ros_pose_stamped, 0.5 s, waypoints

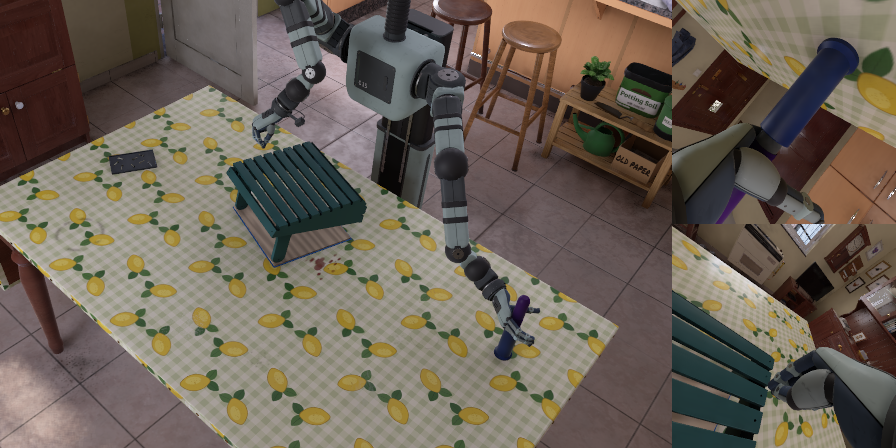R 447 -145 237, 0 0 -100, 78 -63 1, 0, tips 13 40 103, 20 41 105, 5 40 104, -8 36 47. L 393 768 132, -35 93 -10, -93 -33 14, 81, tips 12 11 103, 18 -89 104, 3 -90 105, -11 -90 102. Base. Camera 1576 1019 1449, -58 -44 -69, -66 75 7
right_pose: {position: {x: 0.4469, y: -0.1448, z: 0.2373}, orientation: {x: 0.903, y: 0.430, z: 0.001, w: 0.003}}
right_gripper: {position: 0.0000}
right_thumb: {thumb_x: 0.0126, thumb_y: 0.0401, thumb_z: 0.1028}
right_index: {index_x: 0.0199, index_y: 0.0411, index_z: 0.1048}
right_middle: {middle_x: 0.0047, middle_y: 0.0402, middle_z: 0.1042}
right_ring: {ring_x: -0.0085, ring_y: 0.0358, ring_z: 0.0473}
left_pose: {position: {x: 0.3931, y: 0.7683, z: 0.1316}, orientation: {x: -0.578, y: 0.464, z: 0.577, w: 0.343}}
left_gripper: {position: 0.0806}
left_thumb: {thumb_x: 0.0125, thumb_y: 0.0107, thumb_z: 0.1032}
left_index: {index_x: 0.0179, index_y: -0.0893, index_z: 0.1042}
left_middle: {middle_x: 0.0034, middle_y: -0.0897, middle_z: 0.1051}
left_ring: {ring_x: -0.0105, ring_y: -0.0897, ring_z: 0.1019}
base: {forward: 0.0000, left: 0.0000, turn_left: 0.000}

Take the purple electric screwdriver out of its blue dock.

right_pose: {position: {x: 0.4469, y: -0.1446, z: 0.2374}, orientation: {x: 0.903, y: 0.430, z: 0.001, w: 0.003}}
right_thumb: {thumb_x: 0.0145, thumb_y: 0.0522, thumb_z: 0.0969}
right_index: {index_x: 0.0177, index_y: 0.0337, index_z: 0.1022}
right_middle: {middle_x: 0.0044, middle_y: 0.0343, middle_z: 0.1009}
right_ring: {ring_x: -0.0085, ring_y: 0.0358, ring_z: 0.0472}
left_pose: {position: {x: 0.3926, y: 0.7682, z: 0.1320}, orientation: {x: -0.578, y: 0.464, z: 0.577, w: 0.343}}
left_gripper: {position: 0.0000}
left_thumb: {thumb_x: 0.0284, thumb_y: -0.0513, thumb_z: 0.0896}
left_index: {index_x: 0.0179, index_y: -0.0344, index_z: 0.0552}
left_middle: {middle_x: 0.0045, middle_y: -0.0333, middle_z: 0.0572}
left_ring: {ring_x: -0.0086, ring_y: -0.0298, ring_z: 0.0576}
base: {forward: -0.0001, left: -0.0001, turn_left: 0.000}
